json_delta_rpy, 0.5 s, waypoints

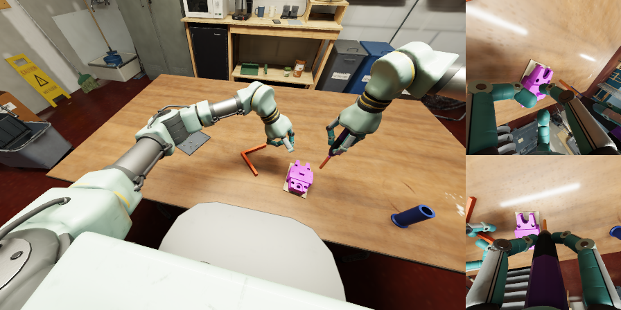R 508 -242 184, 1 2 -100, -70 -72 -2, 26, tips 0 -18 146, 20 11 147, -19 11 146. L 538 -111 114, 0 -60 -80, 76 -52 39, 9, tips 0 0 146, 17 -9 108, -16 -9 108. Base. Camera 101 15 559, 61 14 -78, 22 -98 0

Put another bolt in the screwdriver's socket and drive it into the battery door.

{"right": {"position": {"x": 1.4, "y": 12.9, "z": 40.6}, "rotation": {"roll": -0.1, "pitch": 0.1, "yaw": 0.0}, "grip": 0.08, "thumb": {"thumb_x": 0.0, "thumb_y": 27.6, "thumb_z": -16.8}, "index": {"index_x": -37.1, "index_y": -20.5, "index_z": -27.9}, "middle": {"middle_x": 35.1, "middle_y": -18.0, "middle_z": -25.8}}, "left": {"position": {"x": 0.1, "y": -0.2, "z": -0.3}, "grip": 0.07, "thumb": {"thumb_x": 0.0, "thumb_y": 0.1, "thumb_z": 0.0}, "index": {"index_x": 0.0, "index_y": -0.3, "index_z": -0.3}, "middle": {"middle_x": -0.1, "middle_y": -0.1, "middle_z": -0.1}}, "base": {"forward": 0.0, "left": -0.1, "turn_left": 0.0}}
